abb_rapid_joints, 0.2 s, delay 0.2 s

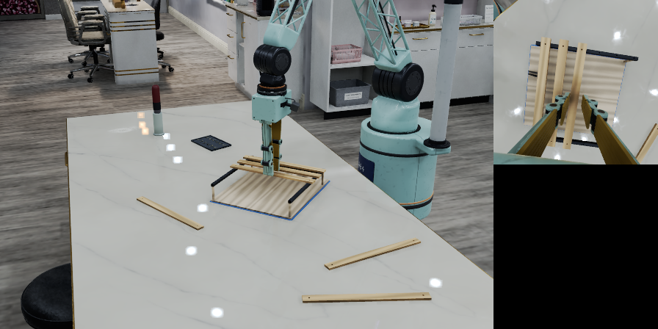R joints -22 28 125 0 27 -114, 587 221 93, 0 0 -100, 69 72 0, 33. Torso joints 7. Base. Camera 1126 1828 786, -25 -89 -38, -96 28 -1
MoveAbsJ [-21.6,27.8,125.0,-0.3,27.2,-114.1], vmax, fine, tool0;
g_MoveTo 32.7;
Set_torso [7.5];
Set_base [0.0,0.0,0.0];

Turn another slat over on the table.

MoveAbsJ [-26.2,27.4,119.0,0.1,33.5,-116.9], vmax, fine, tool0;
g_MoveTo 47.7;
